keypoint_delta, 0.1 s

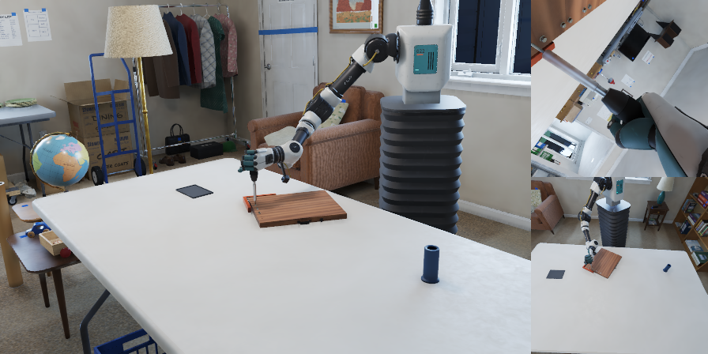R -128 517 1871, -99 3 14, -14 -2 -99, 0, tips 35 64 103, 20 38 68, 5 37 67, -9 34 62, -23 34 57. Base. Camera 692, -1 29 96, 100 4 0

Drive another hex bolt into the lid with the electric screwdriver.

R500497499t499501499i501509489m501508490r500509490l500509495 B500500500
